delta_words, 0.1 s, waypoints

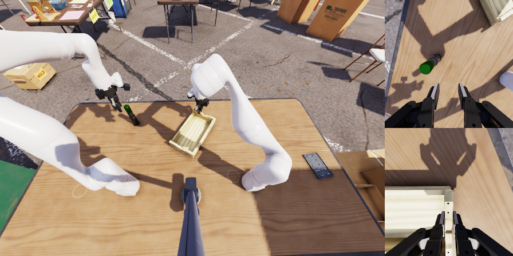R 53 735 621, 0 100 0, 51 0 86, 13. L -393 552 497, 0 100 0, 43 0 -91, 36. Camera 1573, 0 84 54, 100 0 0

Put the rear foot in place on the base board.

R down 2 tipleft 1 close 13 L right 0 tipright 1
